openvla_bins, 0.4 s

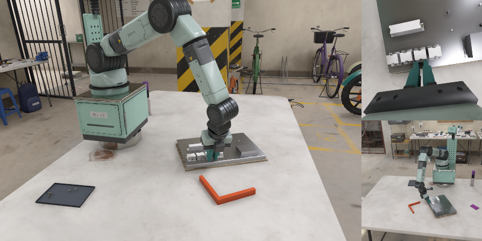R 114 130 920, -6 71 70, 98 -9 18, 12. Camera 1271, -2 -93 -37

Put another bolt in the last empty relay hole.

115 99 105 117 147 135 33
